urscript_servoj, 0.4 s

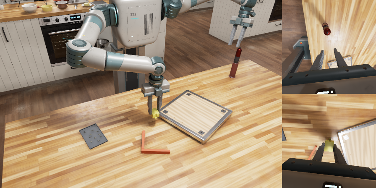R joints 87 32 -101 106 -96 79 -100, 569 -134 96, 0 -1 -100, 9 100 -1, 36. L joints 60 105 -58 118 -70 78 116, 375 539 262, 13 -25 -96, 97 22 7, 43. Torso joints 699. Camera 1320 -554 820, -74 34 -58, 42 91 0
servoj([1.5200, 0.5641, -1.7700, 1.8496, -1.6756, 1.3722, -1.7480]) # right
rq_move(183) # right
servoj([1.0498, 1.8371, -1.0109, 2.0647, -1.2179, 1.3634, 2.0214]) # left
rq_move(170) # left
set_torso([0.699])

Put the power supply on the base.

servoj([1.5093, 0.3110, -1.7437, 1.5594, -1.6341, 1.3796, -2.1512]) # right
rq_move(203) # right
servoj([1.0447, 1.9160, -1.1288, 1.8059, -1.0917, 1.3323, 1.9404]) # left
rq_move(135) # left
set_torso([0.700])
